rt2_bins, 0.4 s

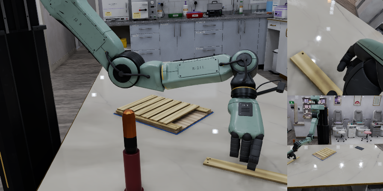R 707 28 32, 0 0 -100, 23 -97 0, 30, tips 22 23 128, 22 91 130, 8 53 89, -13 48 80. Base. Camera 799 -665 445, -47 82 -32, 87 48 -5

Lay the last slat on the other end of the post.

0 125 128 129 127 127 184 189 128 128 128 128 128 128 128 128 128 128 128 128 128 128 128
